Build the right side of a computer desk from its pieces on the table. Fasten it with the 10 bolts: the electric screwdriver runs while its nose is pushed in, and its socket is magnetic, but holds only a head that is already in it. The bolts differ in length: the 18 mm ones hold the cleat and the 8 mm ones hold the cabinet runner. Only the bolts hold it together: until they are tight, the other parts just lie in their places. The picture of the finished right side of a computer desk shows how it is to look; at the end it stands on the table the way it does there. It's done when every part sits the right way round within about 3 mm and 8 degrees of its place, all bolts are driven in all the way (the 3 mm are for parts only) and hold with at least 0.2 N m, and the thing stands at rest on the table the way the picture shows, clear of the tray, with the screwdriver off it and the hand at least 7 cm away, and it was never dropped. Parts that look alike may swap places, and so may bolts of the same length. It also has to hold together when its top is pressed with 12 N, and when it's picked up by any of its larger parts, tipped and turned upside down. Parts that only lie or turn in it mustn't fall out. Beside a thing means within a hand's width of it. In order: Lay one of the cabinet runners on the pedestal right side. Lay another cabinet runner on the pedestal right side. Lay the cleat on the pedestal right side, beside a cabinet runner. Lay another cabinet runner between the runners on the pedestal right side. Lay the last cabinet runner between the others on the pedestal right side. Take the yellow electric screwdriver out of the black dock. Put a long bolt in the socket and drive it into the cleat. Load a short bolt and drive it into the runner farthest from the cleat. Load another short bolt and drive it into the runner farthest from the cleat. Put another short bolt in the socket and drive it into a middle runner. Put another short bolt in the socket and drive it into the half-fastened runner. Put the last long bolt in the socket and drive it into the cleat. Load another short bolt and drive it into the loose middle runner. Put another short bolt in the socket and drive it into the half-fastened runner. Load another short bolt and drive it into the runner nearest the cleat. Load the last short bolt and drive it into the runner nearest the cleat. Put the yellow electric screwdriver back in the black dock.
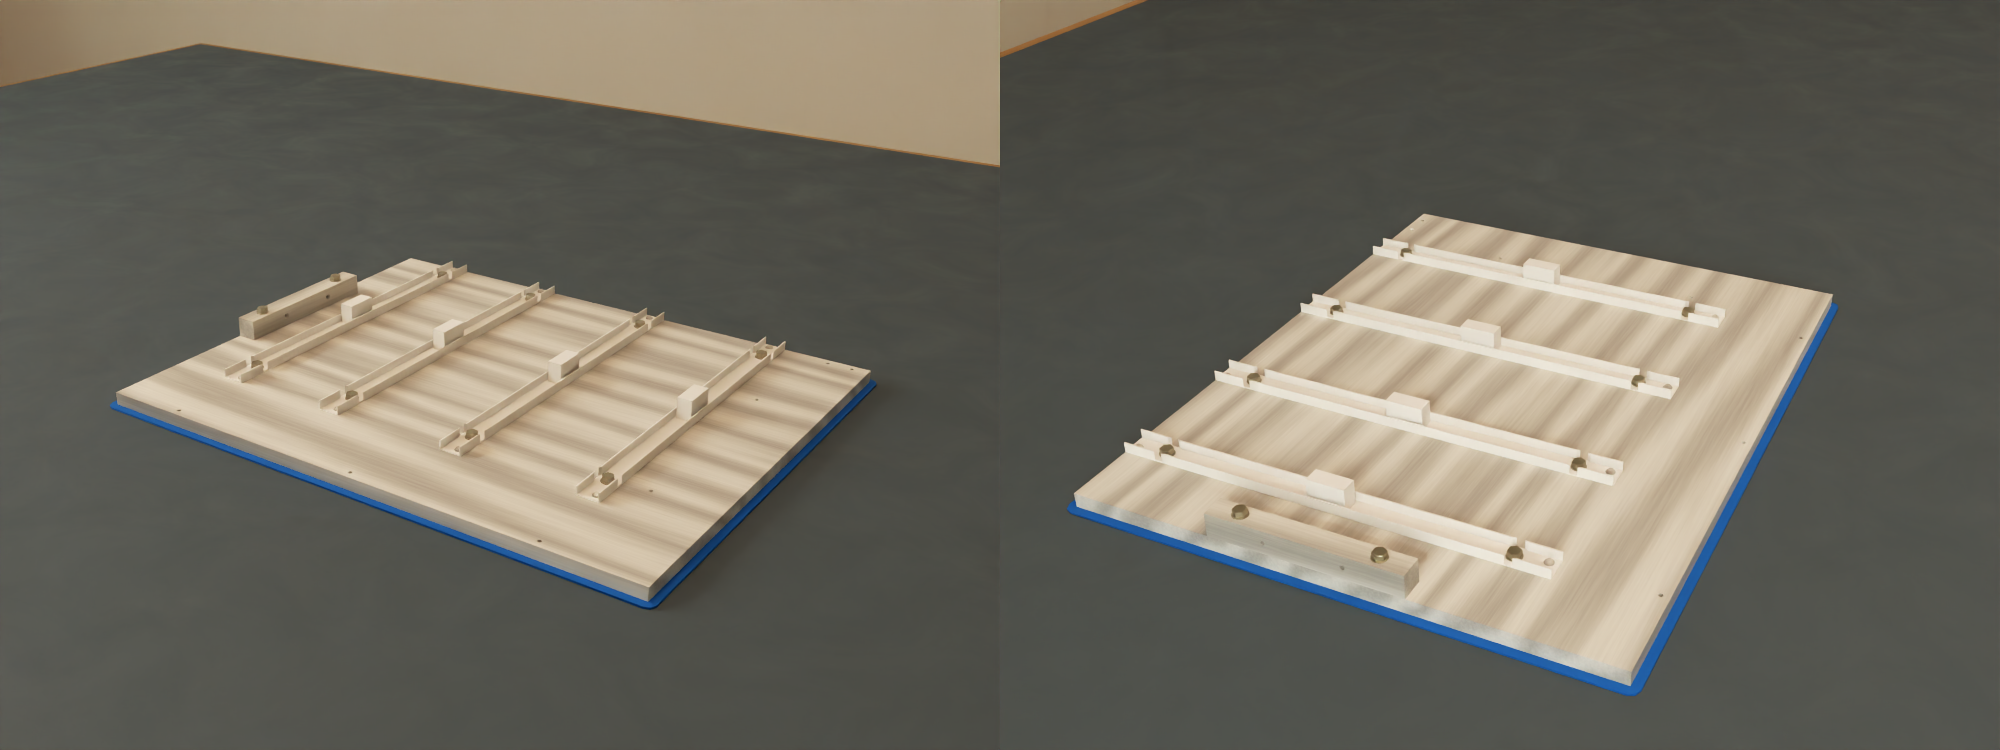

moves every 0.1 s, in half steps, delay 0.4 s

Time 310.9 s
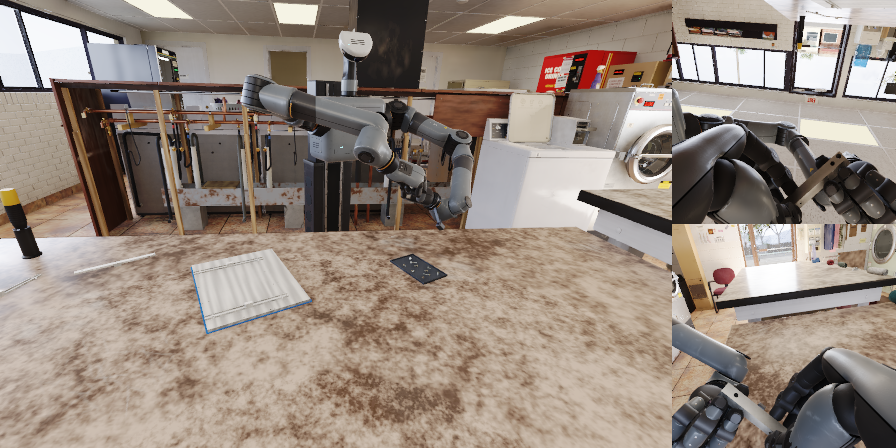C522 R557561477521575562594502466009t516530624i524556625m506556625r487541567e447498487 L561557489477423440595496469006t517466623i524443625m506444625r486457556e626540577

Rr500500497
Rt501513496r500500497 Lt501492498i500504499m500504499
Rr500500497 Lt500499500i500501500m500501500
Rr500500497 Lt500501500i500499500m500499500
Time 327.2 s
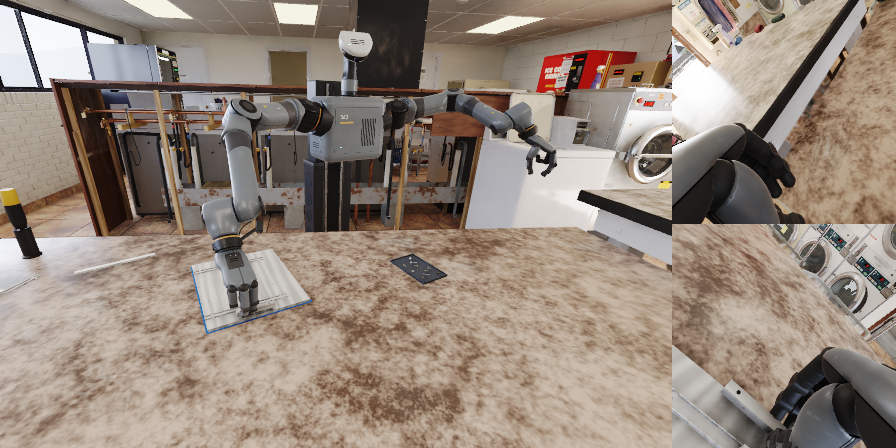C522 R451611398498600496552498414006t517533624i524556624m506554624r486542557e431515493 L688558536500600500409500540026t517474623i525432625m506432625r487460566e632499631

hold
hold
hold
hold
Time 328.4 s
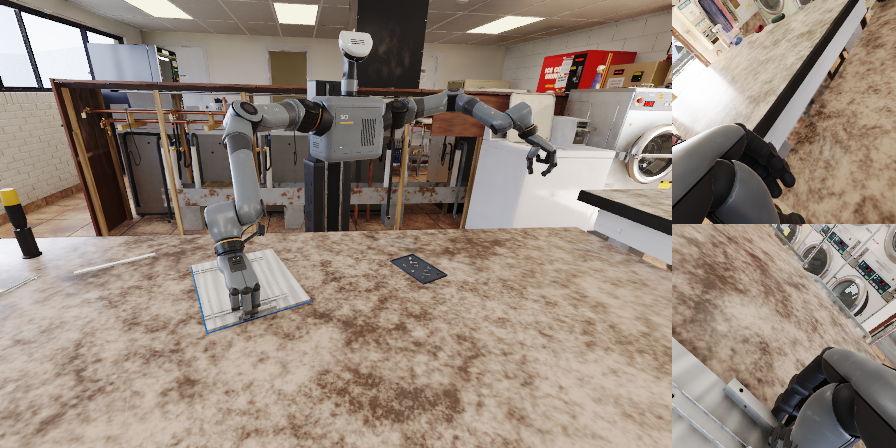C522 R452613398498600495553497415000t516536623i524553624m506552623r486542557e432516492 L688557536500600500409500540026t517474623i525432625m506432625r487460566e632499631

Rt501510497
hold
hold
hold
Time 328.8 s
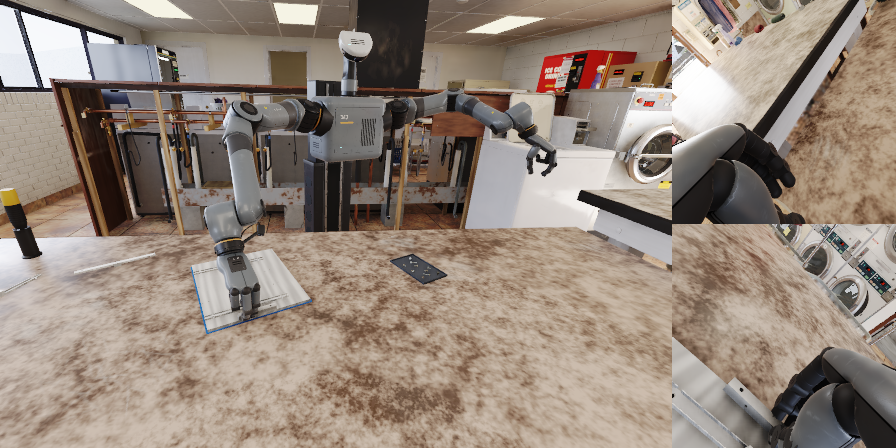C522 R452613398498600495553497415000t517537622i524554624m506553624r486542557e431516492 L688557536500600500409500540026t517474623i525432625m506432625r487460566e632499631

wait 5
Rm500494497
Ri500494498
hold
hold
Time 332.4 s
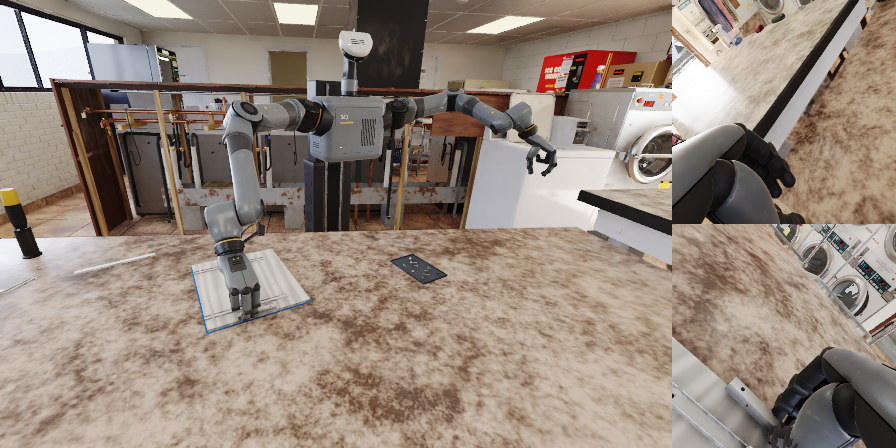C522 R452613398498600495553497415000t516538623i524554624m506552625r486542557e432516492 L688557536500600500409500540026t517474623i525432625m506432625r487460566e632499631

R500500500500498500500
R499500502500496500500
hold
hold
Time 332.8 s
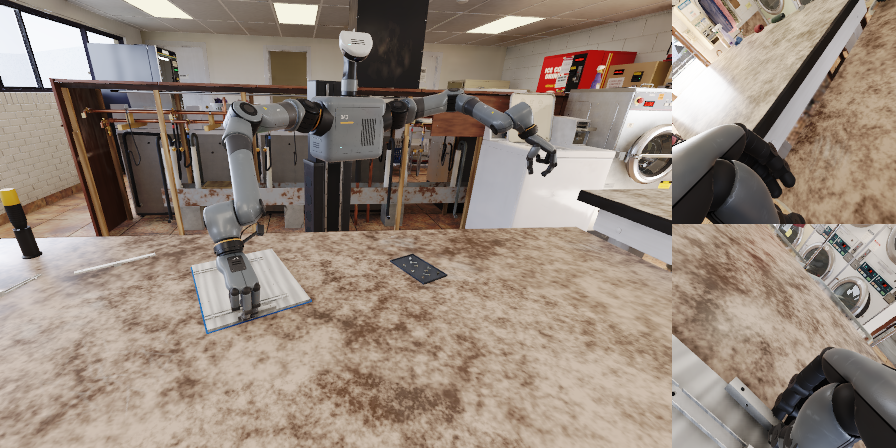C522 R451613398498600495554497416000t517538623i524554624m506553625r486542557e431517493 L688557536500600500409500540026t517474623i525432625m506432625r487460566e632499631

R498502499
R498504499
hold
hold
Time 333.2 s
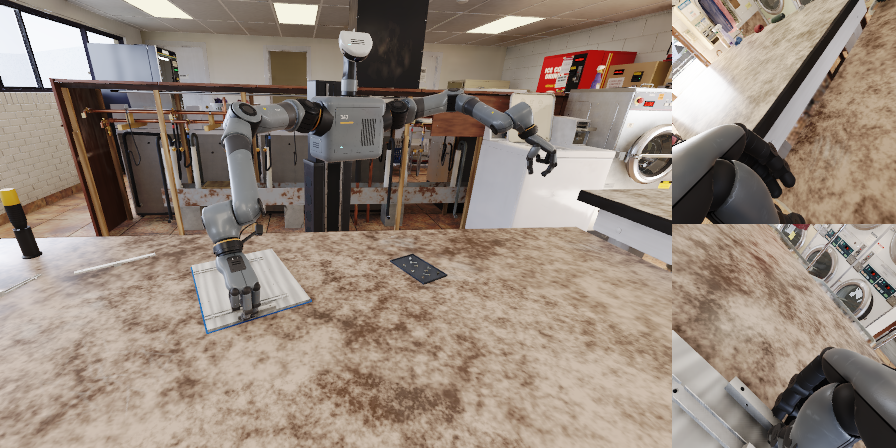C522 R451613398498600496555498417000t517538623i524554624m506552625r486542557e431517493 L688557536500600500409500540026t517474623i525432625m506432625r487460566e632499631

Rt500511497
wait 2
Rt500511496
Ri499494498
hold
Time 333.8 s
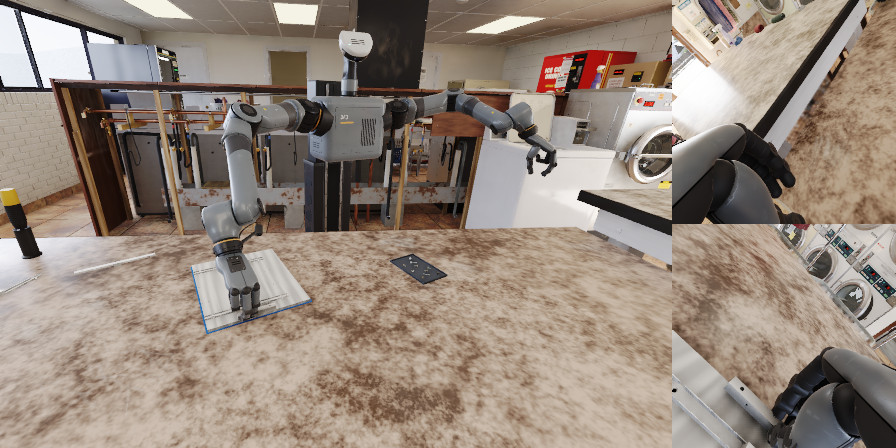C522 R451613398498600495555497417000t517538623i524554624m506553625r486542557e431517493 L688557536500600500409500540026t517474623i525432625m506432625r487460566e632499631

hold
hold
Rt501512496i499492497
Rm500493497
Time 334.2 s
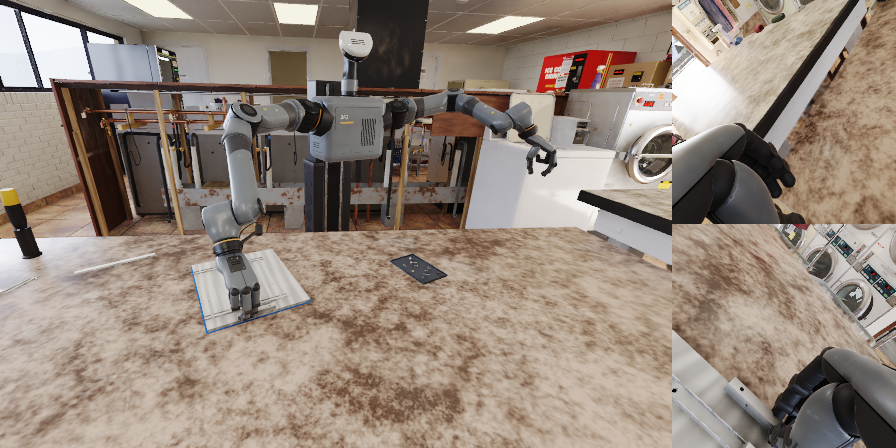C522 R451613398498600495555497417000t517538623i524554624m506553625r486542557e431517493 L688557536500600500409500540026t517474623i525432625m506432625r487460566e632499631

hold
hold
hold
hold
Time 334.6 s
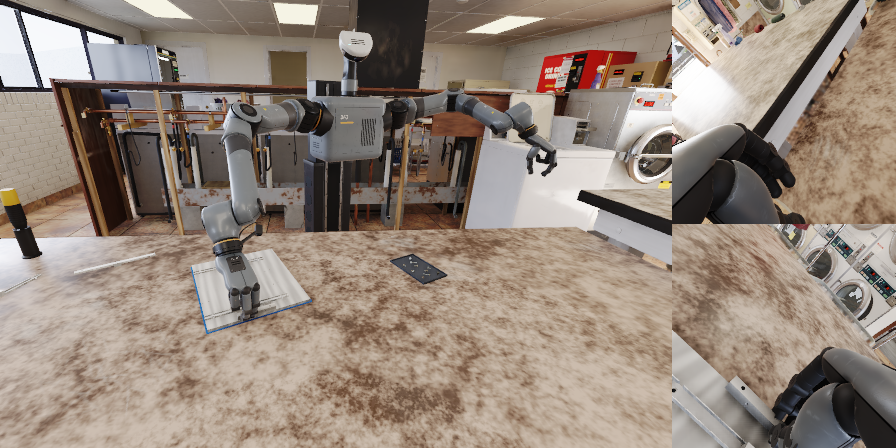C522 R451613398498600495555497417000t517538623i524554625m506553625r486542557e431517493 L688557536500600500409500540026t517474623i525432625m506432625r487460566e632499631

hold
hold
hold
hold
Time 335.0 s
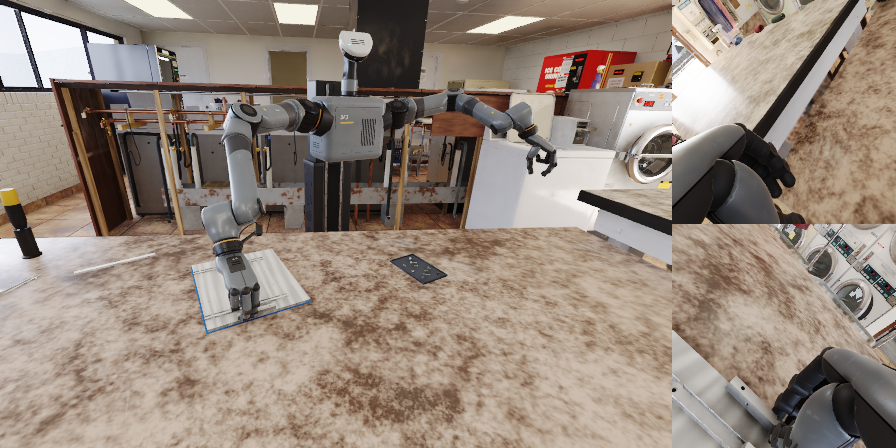C522 R451613398498600496555498417000t517538623i524554625m506553625r486542557e431517493 L688557536500600500409500540026t517474623i525432625m506432625r487460566e632499631

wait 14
Rm500492496
hold
hold
Rm500493496
hold
Rm500493497
hold
hold
hold
R499504502
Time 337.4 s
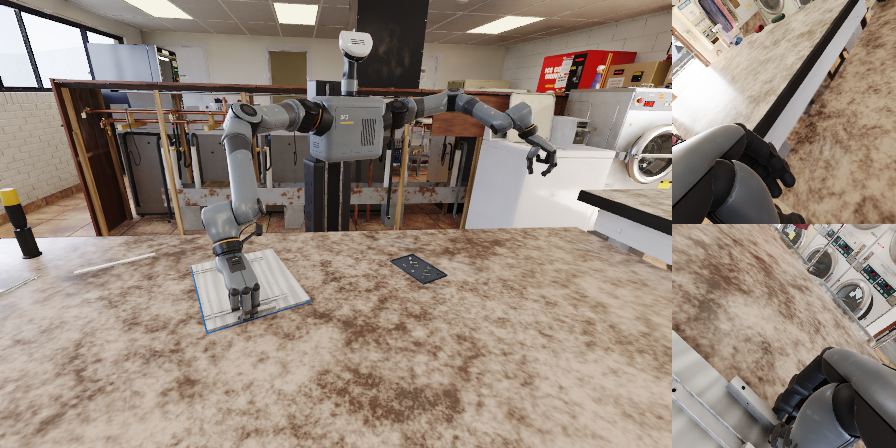C522 R451613398498600495555498417000t517538623i524555625m506552625r486542557e431517493 L688557536500600500409500540026t517474623i525432625m506432625r487460566e632499631

hold
hold
hold
hold
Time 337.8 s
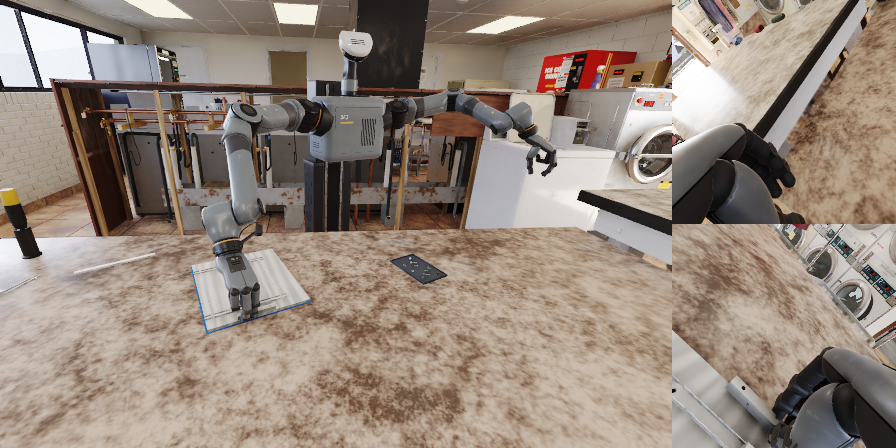C522 R451613398498600495555497417000t517538623i524555625m506553625r486542557e431517493 L688557536500600500409500540026t517474623i525432625m506432625r487460566e632499631

hold
hold
hold
hold
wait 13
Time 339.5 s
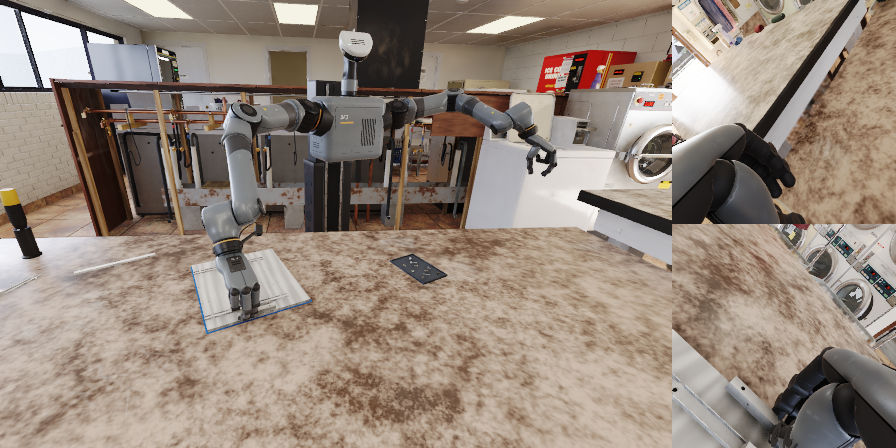C522 R451613398498600495555498417000t517538623i524555625m506553625r486542557e431517493 L688557536500600500409500540026t517474623i525432625m506432625r487460566e632499631

hold
hold
hold
hold
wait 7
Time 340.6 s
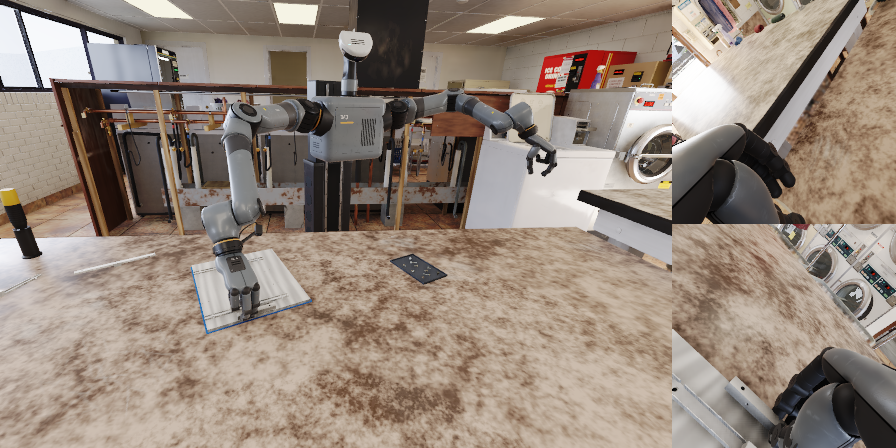C522 R451613398498600495555498417000t517538623i524555625m506553625r486542557e431517493 L688557536500600500409500540026t517474623i525432625m506432625r487460566e632499631

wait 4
R500502500500498500500
hold
R502500501501498498500
hold
R501502503500498500500
hold
R499504502
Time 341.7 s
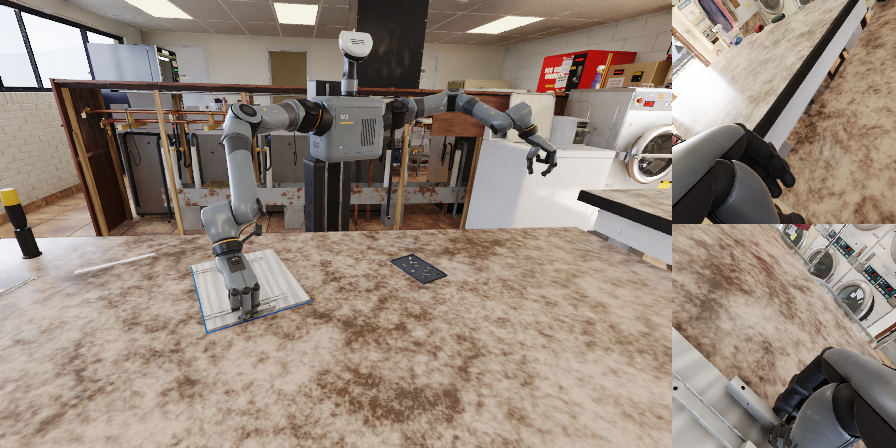C522 R451613398498600496556498417000t517538623i524555625m506553625r486542557e431518493 L688557536500600500409500540026t517474623i525432625m506432625r487460566e632499631

hold
hold
hold
hold
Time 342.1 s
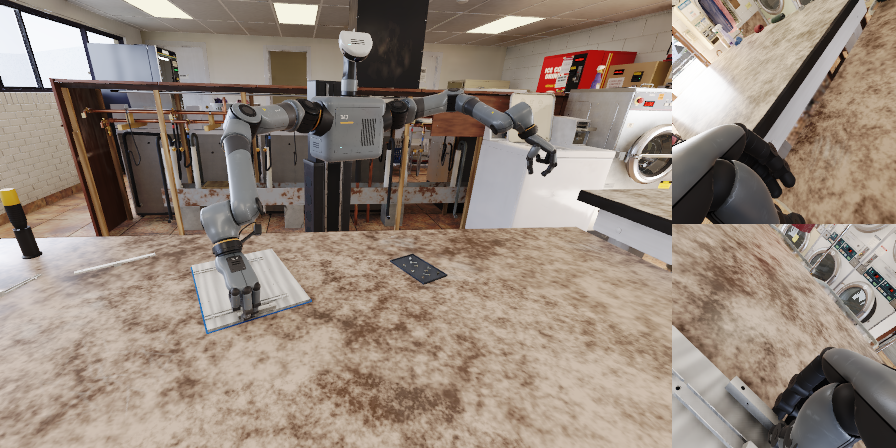C522 R451613398498600496557498418000t517538623i524555625m506553625r486542557e431518493 L688557536500600500409500540026t517474623i525432625m506432625r487460566e632499631

hold
hold
hold
hold
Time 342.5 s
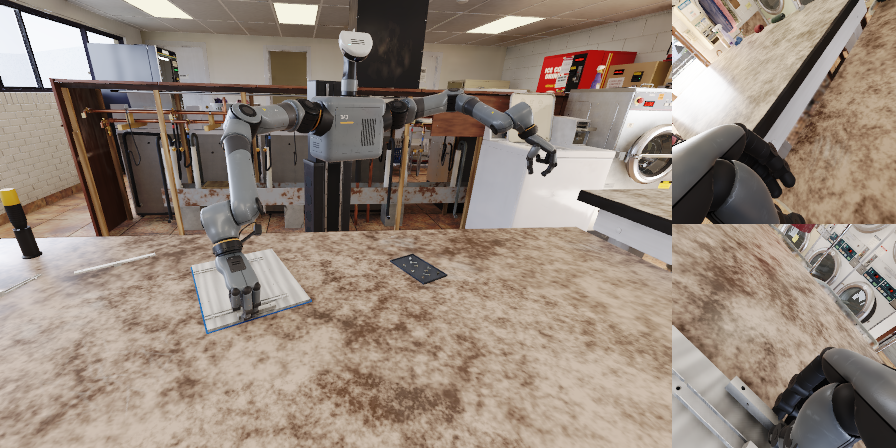C522 R451613398498600496557498418000t517538623i524555625m506553625r486542557e431518493 L688557536500600500409500540026t517474623i525432625m506432625r487460566e632499631

hold
hold
hold
hold
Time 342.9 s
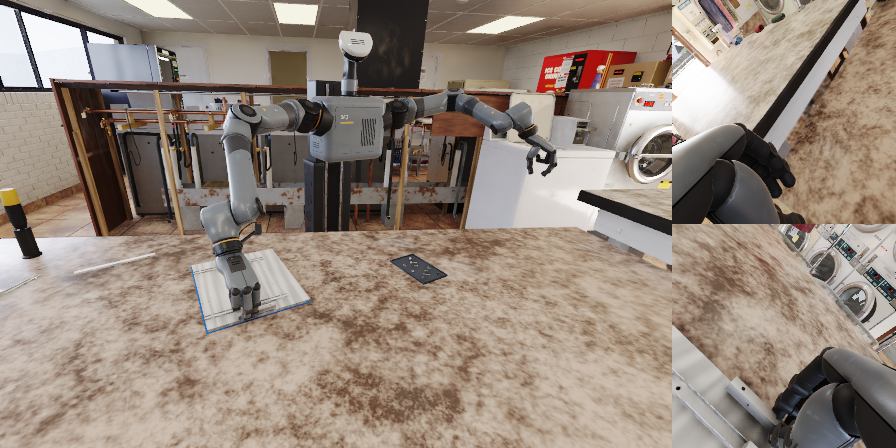C522 R451613398498600496557498418000t517538623i524555625m506553626r486542557e431518493 L688557536500600500409500540026t517474623i525432625m506432625r487460566e632499631

hold
hold
hold
hold
hold
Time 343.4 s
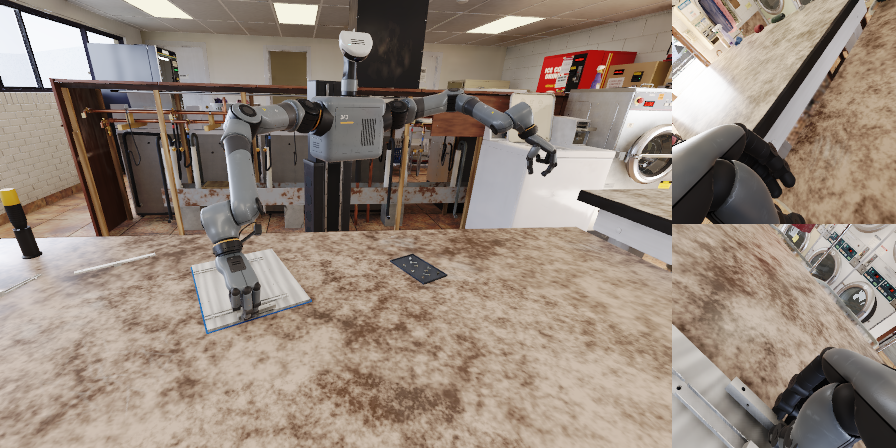C522 R451613398498600496557498418000t517538623i524555625m506553626r486542557e431518493 L688557536500600500409500540026t517474623i525432625m506432625r487460566e632499631

hold
hold
hold
hold
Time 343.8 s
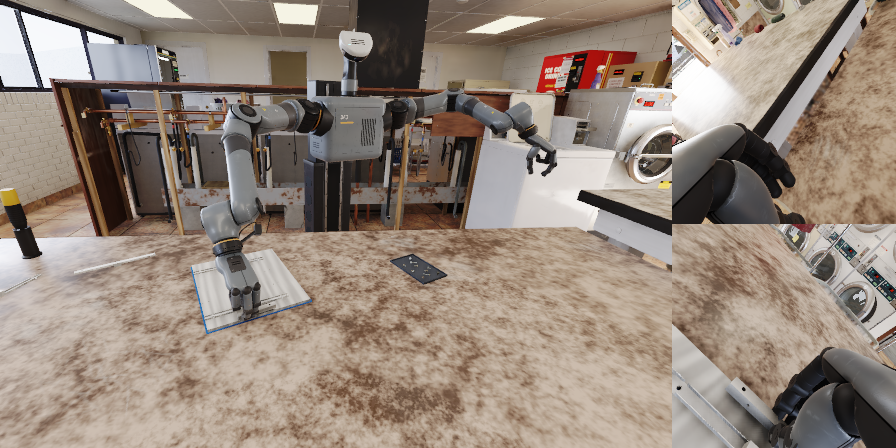C522 R451613398498600496557498418000t517538623i524555625m506553626r486542557e431518493 L688557536500600500409500540026t517474623i525432625m506432625r487460566e632499631

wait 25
R498502499
R498496499496500503500
R497492501492502503500
R499494502486504497500
R501500503484504492500m500493496
R499506502489502495500
R502508501
R502508501m500494497
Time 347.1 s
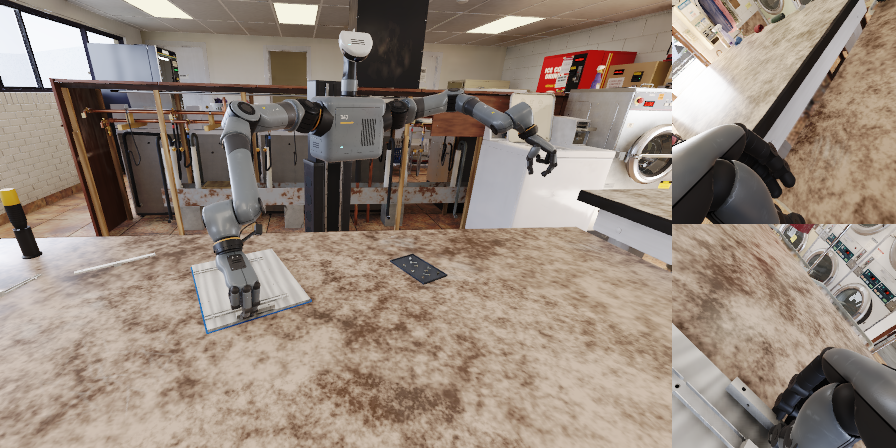C522 R451612398498599490556493418000t517538623i524554625m506553625r486542557e429515494 L688557536500600500409500540026t517474623i525432625m506432625r487460566e633499631

hold
hold
hold
hold
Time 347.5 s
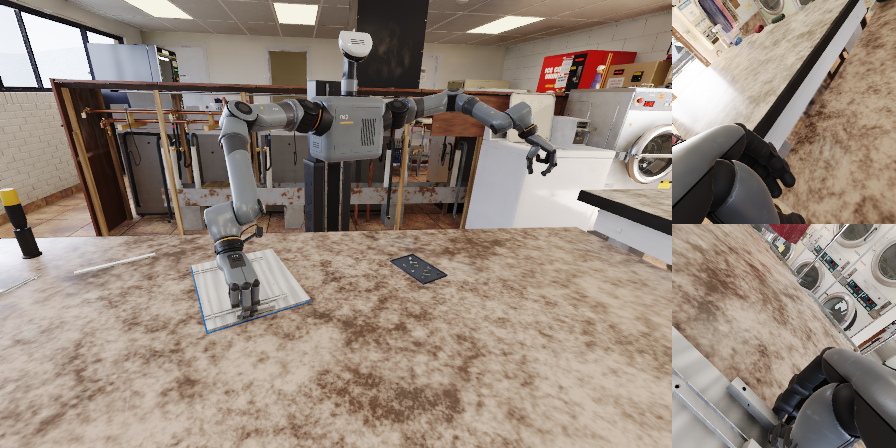C522 R451612399500599485555488417000t517538623i524554625m506553625r486542557e427516495 L688557536500600500409500540026t517474623i525432625m506432625r487460566e633499631

hold
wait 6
Rm500493496
hold
hold
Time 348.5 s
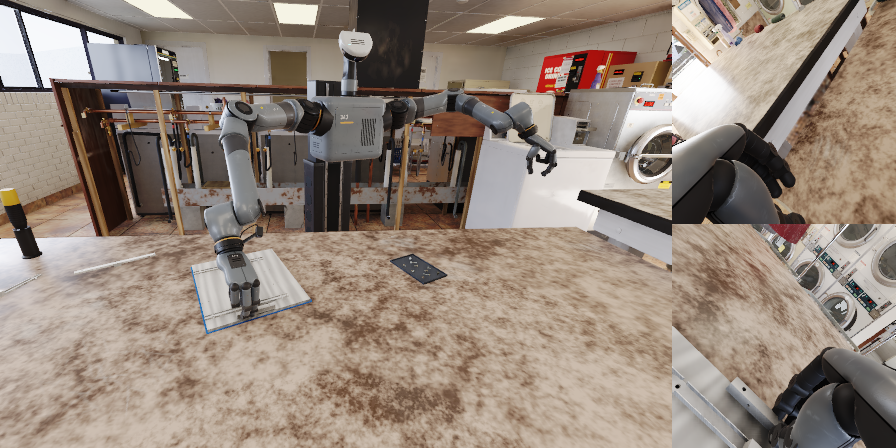C522 R451612399500599485555488417000t516538623i524554625m506553625r486542557e427516495 L688557536500600500409500540026t517474623i525432625m506432625r487460566e632499631

hold
hold
hold
hold
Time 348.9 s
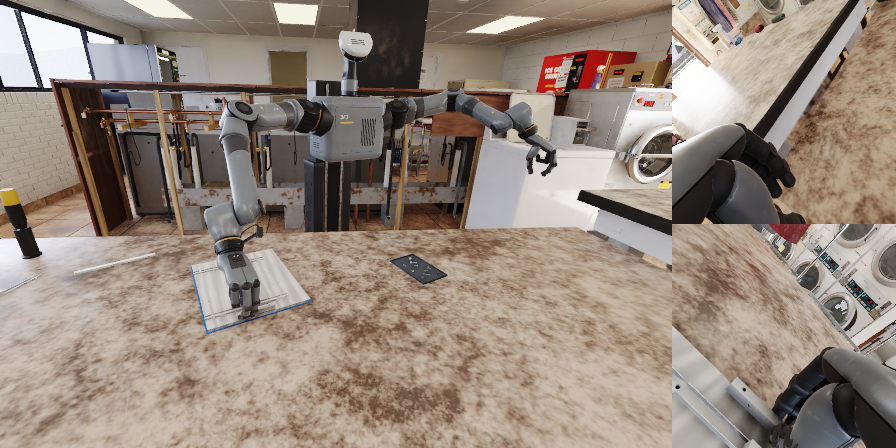C522 R451612399500599485555488417000t516538623i524554625m506553625r486542557e427516495 L688557536500600500409500540026t517474623i525432625m506432625r487460566e632499631

hold
hold
hold
hold
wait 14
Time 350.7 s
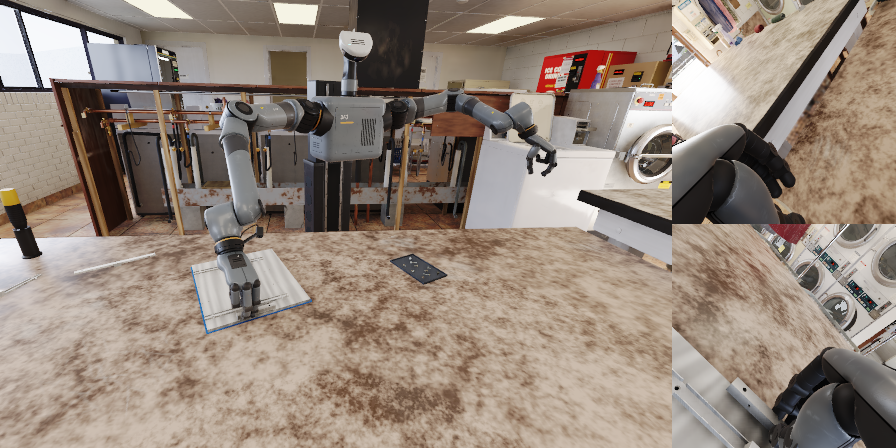C522 R451612398500599485555488417000t517539622i524555625m506553625r486542557e428516495 L688557536500600500409500540026t517474623i525432625m506432625r487460566e632499631

hold
hold
hold
hold
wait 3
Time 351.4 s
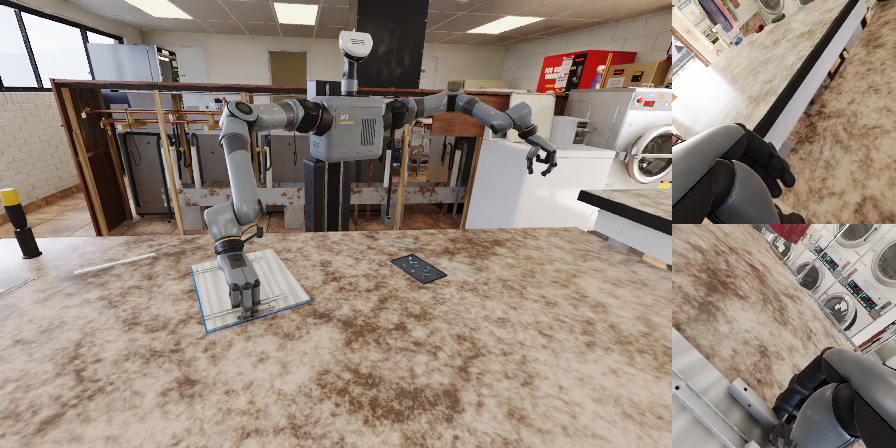C522 R451612398500599485555488418000t517539622i524555625m506554625r486542557e427516495 L688557536500600500409500540026t517474623i525432625m506432625r487460566e632499631

hold
hold
hold
hold
hold
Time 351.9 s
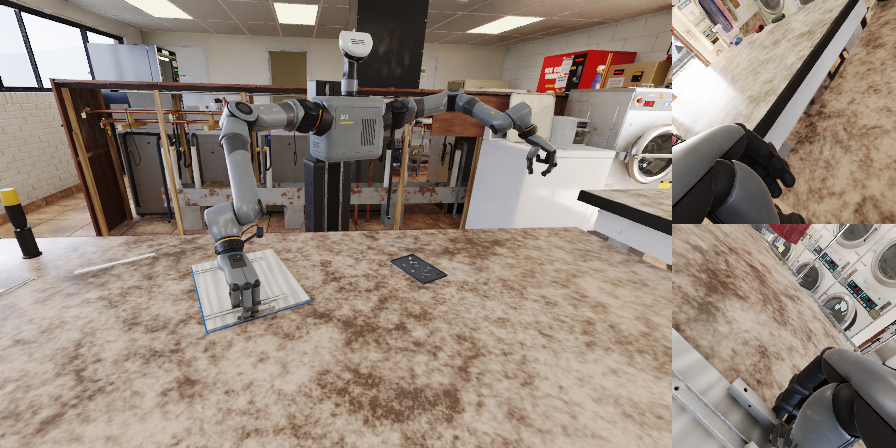C522 R451612398500599485555488417000t517539622i524555625m506554625r486542557e428516495 L688557536500600500409500540026t517474623i525432625m506432625r487460566e632499631

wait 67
Rt502510497
hold
hold
hold
hold
Rt501510497
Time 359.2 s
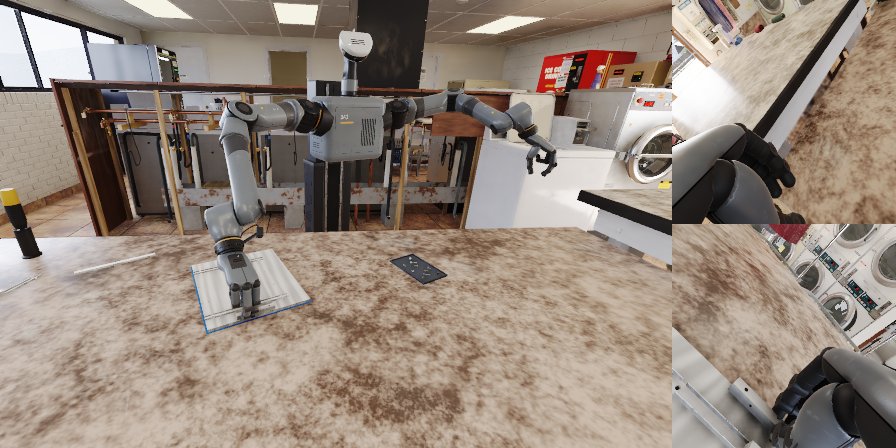C522 R451612398500599485555488418000t517539623i524555625m506554625r486542557e428516495 L688557536500600500409500540026t517474623i525432625m506432625r487460566e632499631

hold
hold
hold
hold
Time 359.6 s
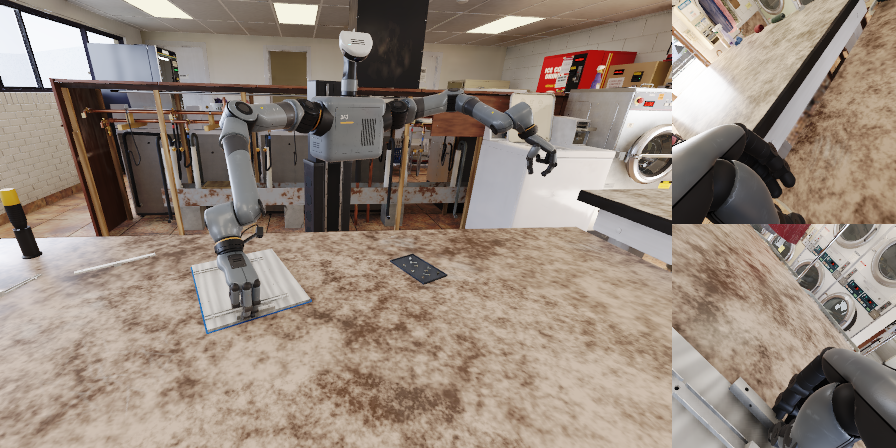C522 R451612398500599485555488418000t517539623i524555625m506554625r486542557e427516495 L688557536500600500409500540026t517474623i525432625m506432625r487460566e632499631

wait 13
R500504500
R500502500
R500498500
R500496500
R502496501
R503496504i499493498
hold
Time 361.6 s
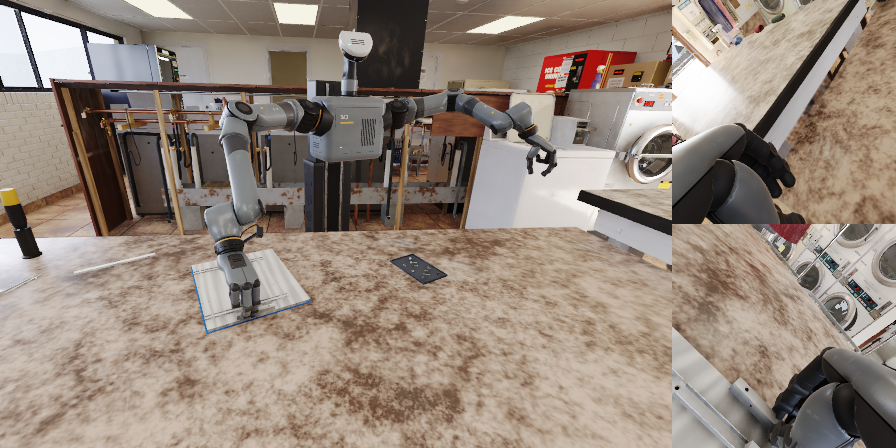C522 R451612399500599486555488418000t517539623i524555625m506553625r486542557e427516495 L688557536500600500409500540026t517474623i525432625m506432625r487460566e632499631

Rt501512496
hold
hold
hold
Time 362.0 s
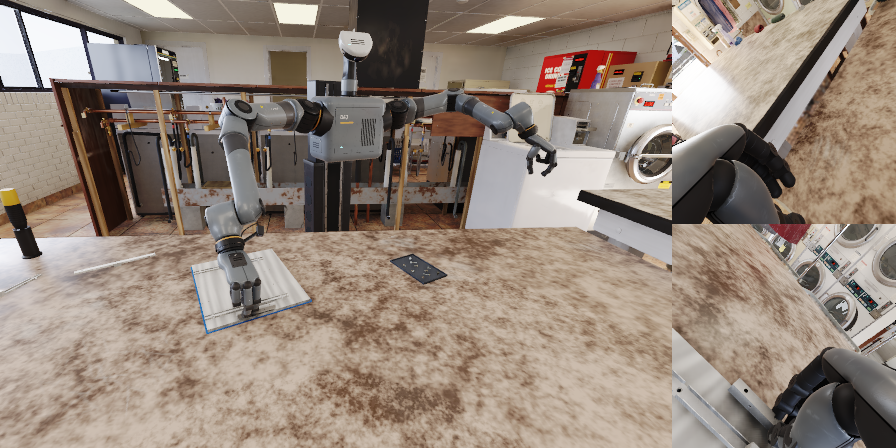C522 R452612399500599486555488418000t517538623i524555625m506553625r486542557e427515495 L688557536500600500409500540026t517474623i525432625m506432625r487460566e632499631

hold
hold
hold
hold
Rm500494497
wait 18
Rm500494498
hold
hold
Rm500494497
Rt502512496
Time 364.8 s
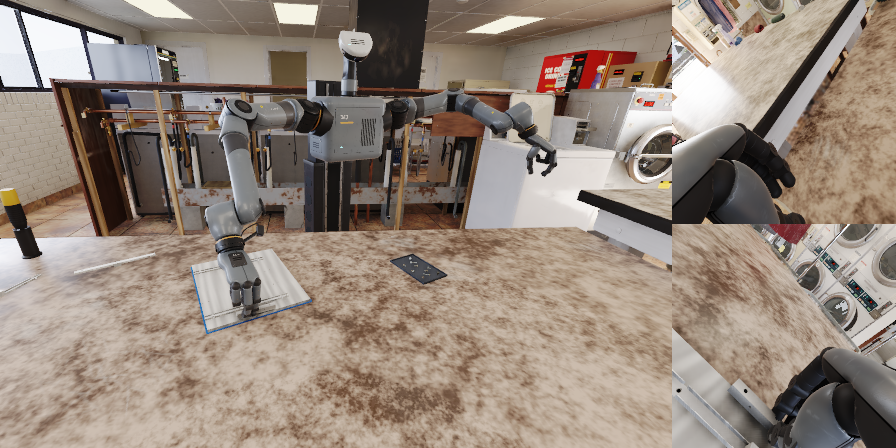C522 R452612399500599486555488418000t517538623i524555625m506553625r486542557e427515495 L688557536500600500409500540026t517474623i525432625m506432625r487460566e632499631

hold
hold
hold
hold
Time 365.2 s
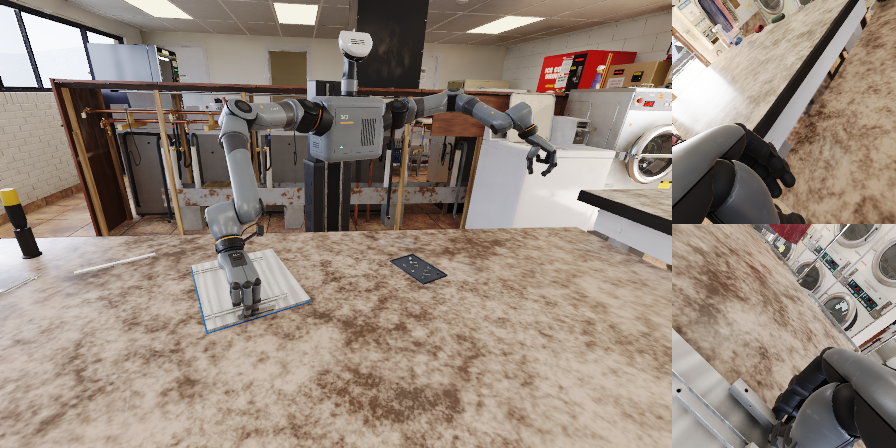C522 R452612399500599486555488418000t517538623i524555625m506553625r486542557e427515495 L688557536500600500409500540026t517474623i525432625m506432625r487460566e632499631

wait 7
Rt501512495
hold
hold
Rt501512496
hold
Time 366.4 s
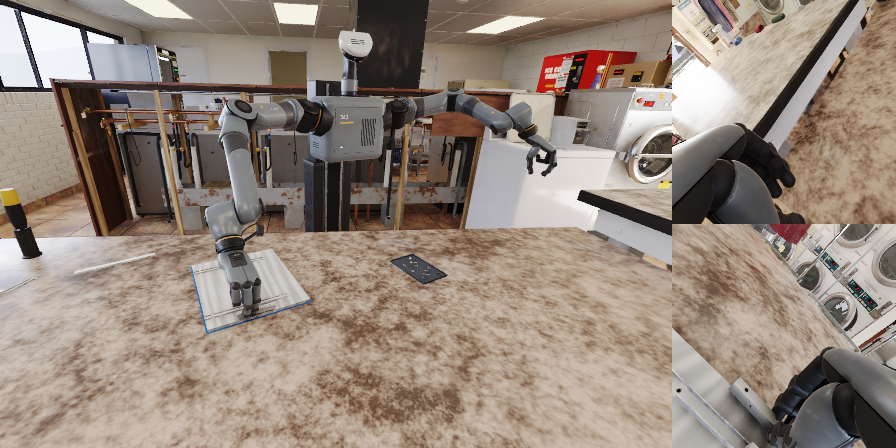C522 R452612399500599486555488418000t518538623i524555625m506553625r486542557e427515495 L688557536500600500409500540026t517474623i525432625m506432625r487460566e632499631

hold
hold
hold
hold
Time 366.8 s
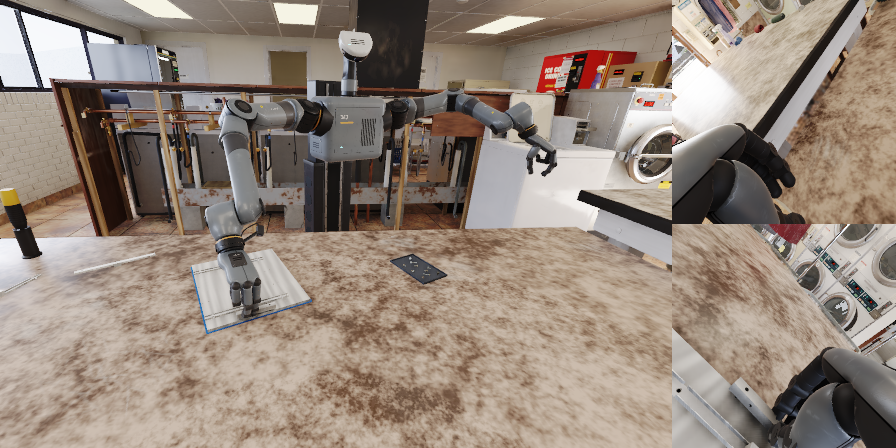C522 R452612399500599486555488418000t518538623i524555625m506553625r486542557e427515495 L688557536500600500409500540026t517474623i525432625m506432625r487460566e632499631

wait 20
Rt500512496
hold
hold
Rt501512496
hold
hold
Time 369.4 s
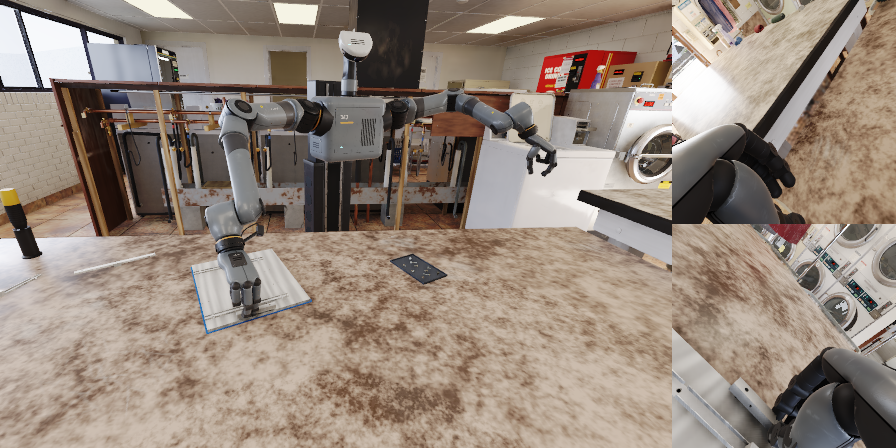C522 R452612399500599486555488418000t517538623i524555625m506553625r486542557e427515495 L688557536500600500409500540026t517474623i525432625m506432625r487460566e632499631

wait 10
Rt502512496
hold
hold
R500500500498498499500t501512496
R503500499
R500500500500498500500
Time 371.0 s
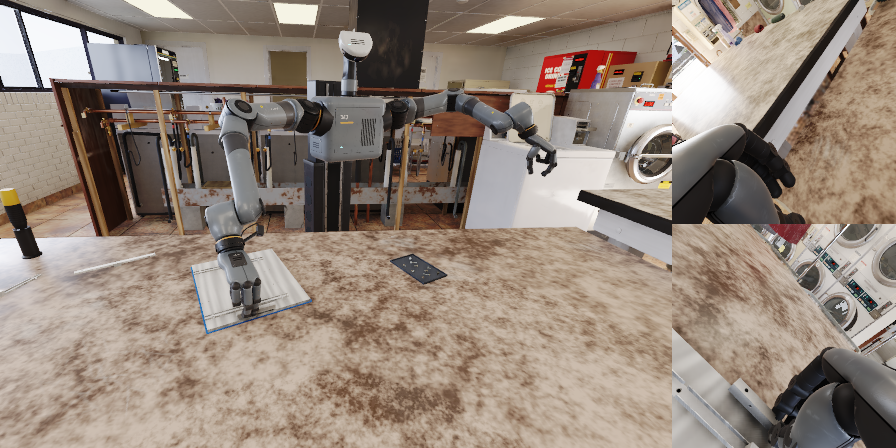C522 R452612399500599486555488418000t517538623i524555625m506553625r486542557e427515495 L688557536500600500409500540026t517474623i525432625m506432625r487460566e632499631

R503498499500496500500
R502500501500496500500
R502500501500496500500
hold
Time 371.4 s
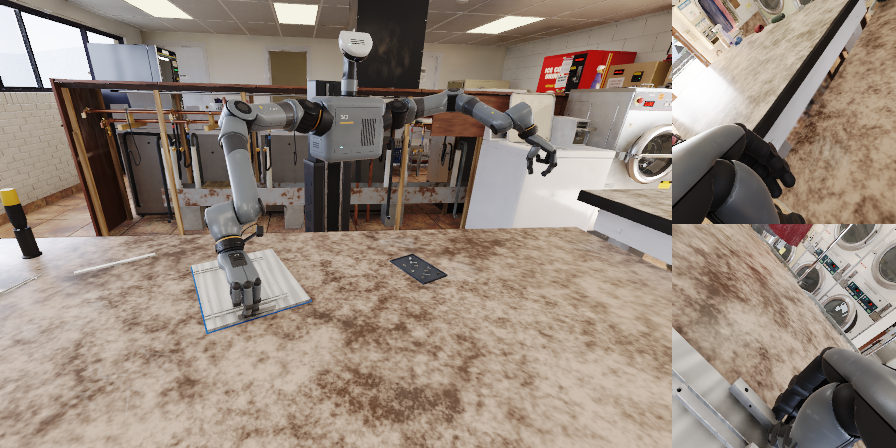C522 R452612399500599485556487418000t517538623i524555625m506553625r486542557e427516496 L688557536500600500409500540026t517474623i525432625m506432625r487460566e632499631

R499500502
hold
hold
hold
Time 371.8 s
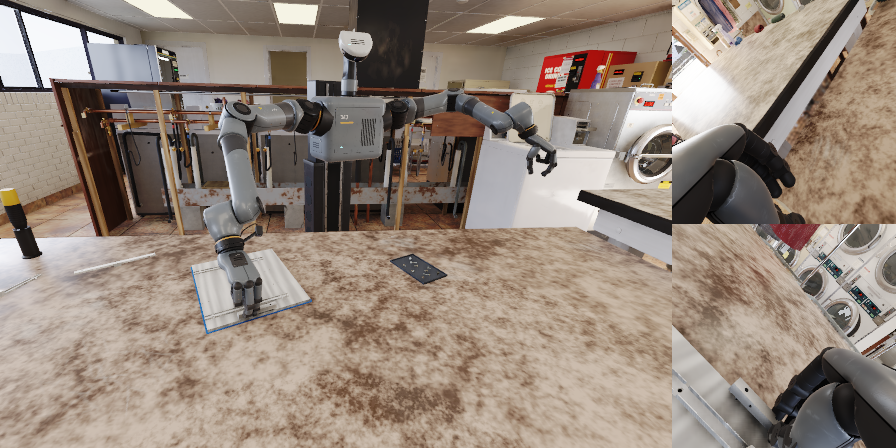C522 R452612399501599485559487420000t517538623i524555625m506553625r486542557e426517496 L688557536500600500409500540026t517474623i525432625m506432625r487460566e632499631

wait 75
Rm500493496
hold
Rm500494497
Rt500511496
hold
Rt501512496
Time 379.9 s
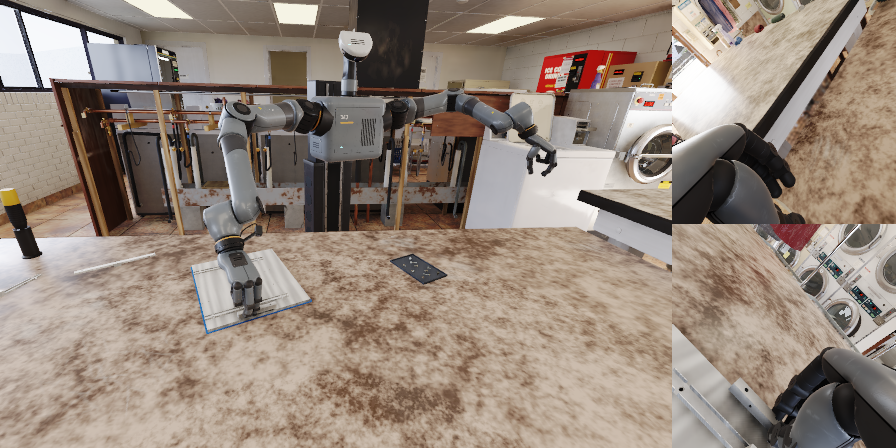C522 R452612399501599485558487420000t517538623i524555625m506553625r486542557e426517496 L688557536500600500409500540026t517474623i525432625m506432625r487460566e632499631

hold
hold
hold
hold
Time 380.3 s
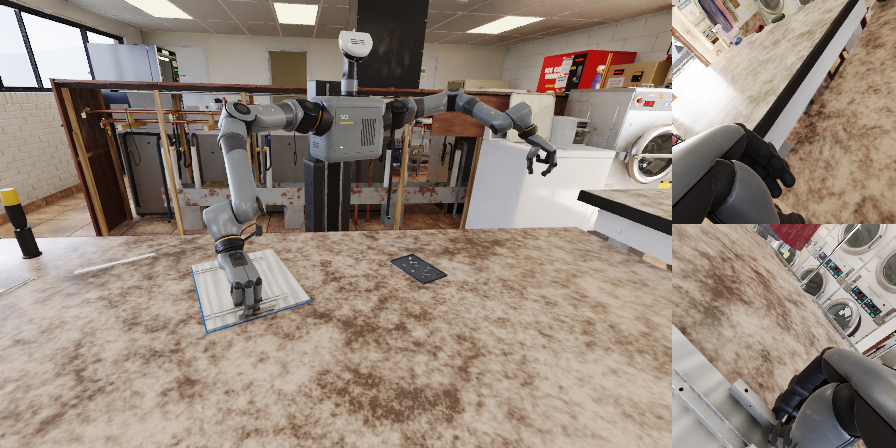C522 R452612399501599485558487420000t517538623i524555625m506553625r486542557e426517496 L688557536500600500409500540026t517474623i525432625m506432625r487460566e632499631

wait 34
R500502500
hold
R500504500
hold
R500502500
R501504503
R501504503
R499506502
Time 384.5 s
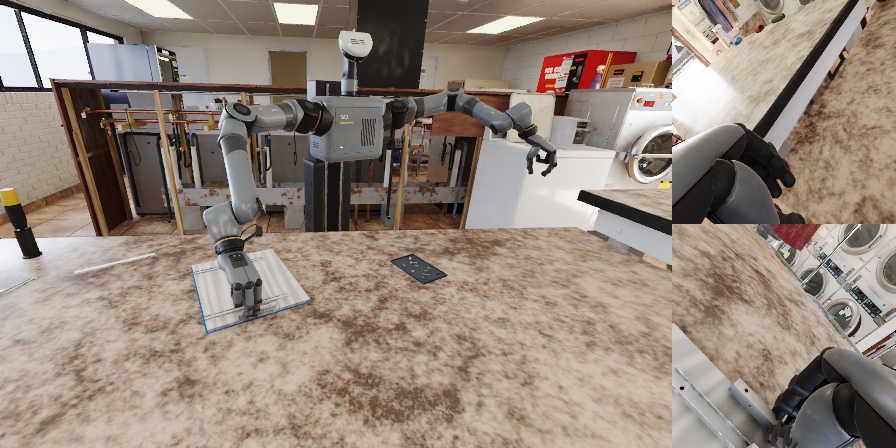C522 R452612399501599485559487420000t517538623i524555625m506553625r486542557e426517496 L688557536500600500409500540026t517474623i525432625m506432625r487460566e632499631

hold
Rt502511496
hold
R499508502
hold
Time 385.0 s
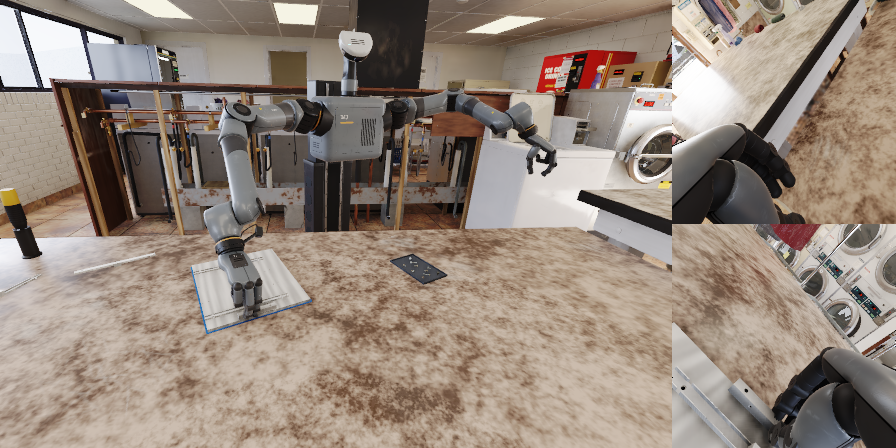C522 R452612399501599484558487420000t517539623i524555625m506553625r486542557e426517496 L688557536500600500409500540026t517474623i525432625m506432625r487460566e632499631

hold
hold
hold
hold
hold
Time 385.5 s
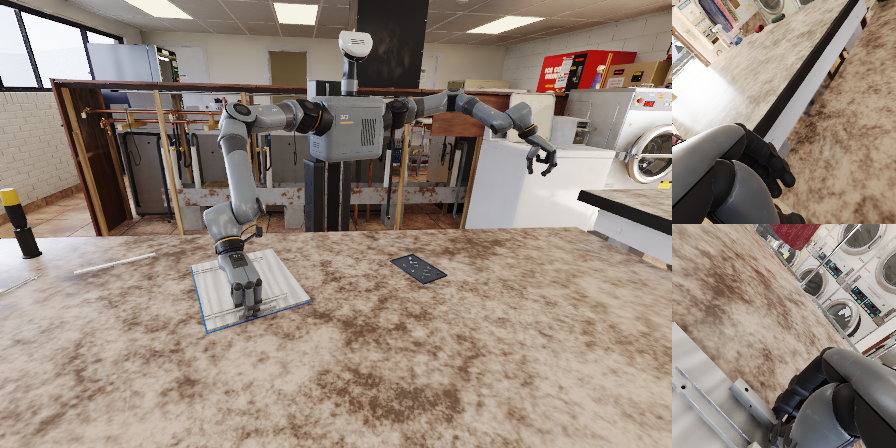C522 R452612399501599484558487420000t517539623i524555625m506553625r486542557e426517496 L688557536500600500409500540026t517474623i525432625m506432625r487460566e632499631

hold
hold
hold
hold
hold
hold
hold
hold
Ri499492497
hold
hold
hold
hold
hold
hold
hold
hold
hold
hold
hold
hold
hold
hold
hold
hold
hold
hold
hold
hold
hold
hold
hold
hold
hold
hold
hold
hold
hold
Rt502510497
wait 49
Rm500493496
hold
hold
hold
hold
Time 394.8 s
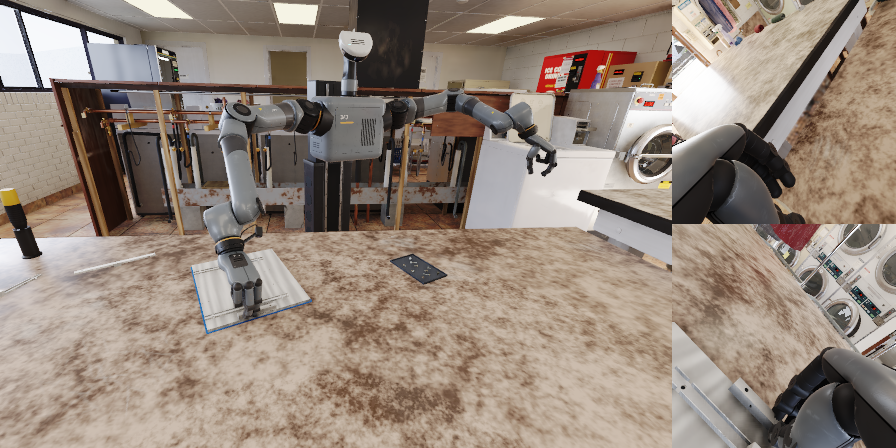C522 R452612399501599484558487420000t517539623i524555625m506553625r486542557e426517496 L688557536500600500409500540026t517474623i525432625m506432625r487460566e632499631

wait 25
Rm500494497
hold
hold
hold
hold
hold
hold
hold
hold
hold
hold
hold
hold
hold
hold
hold
hold
hold
hold
hold
hold
hold
R502508501503500499500
hold
R500508500504500502500
R500506500504500502500
R500506500504500502500
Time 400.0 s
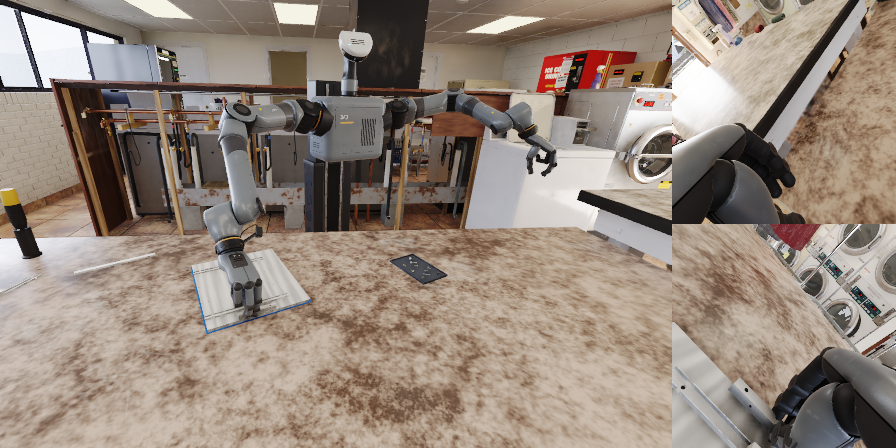C522 R452612399501599484558487420000t517539623i524555625m506553625r486542557e426517496 L688557536500600500409500540026t517474623i525432625m506432625r487460566e632499631

R500504500504500502500
R500504500504500502500
Rt500511496m500492496
R500504500504500502500e508498493
